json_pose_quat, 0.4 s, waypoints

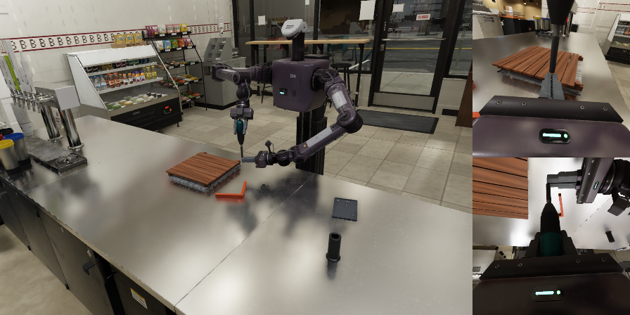R 539 14 247, 49 29 -82, -50 87 1, 36. L 522 18 89, 50 -86 -13, -86 -50 1, 2. Base. Camera 1479 1051 751, -60 -68 -42, -73 68 -6
{"right": {"position": [0.539, 0.014, 0.247], "rotation": [0.289, -0.246, 0.921, 0.082], "gripper": 0.036}, "left": {"position": [0.522, 0.018, 0.089], "rotation": [0.331, 0.652, -0.373, 0.572], "gripper": 0.002}, "base": [0.000, 0.000, 0.000]}

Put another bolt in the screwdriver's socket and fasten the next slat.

{"right": {"position": [0.542, 0.016, 0.247], "rotation": [0.287, -0.247, 0.922, 0.079], "gripper": 0.026}, "left": {"position": [0.522, 0.018, 0.090], "rotation": [0.331, 0.651, -0.372, 0.573], "gripper": 0.000}}
